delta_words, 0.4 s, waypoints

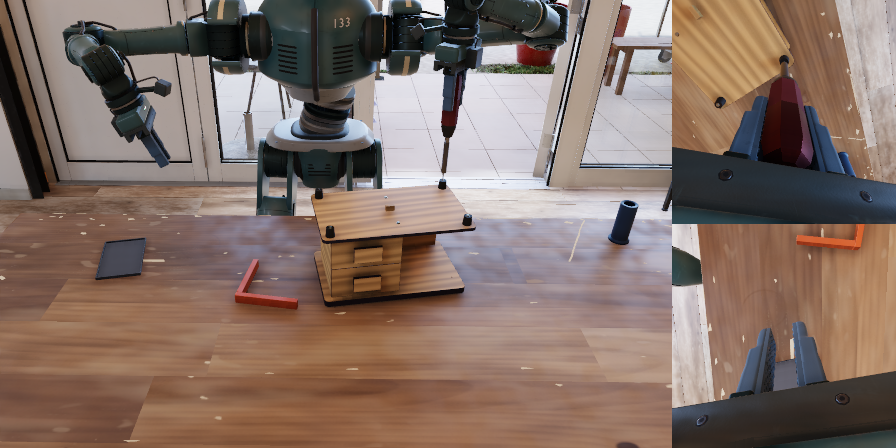R -356 490 1049, 37 93 6, 16 0 -99, 18. L 239 388 1101, 0 100 0, 59 0 81, 31. Base. Camera 753, 0 53 85, 100 0 0

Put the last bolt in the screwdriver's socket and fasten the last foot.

R right 0 L left 1 down 10 away 1 close 31 B500500500
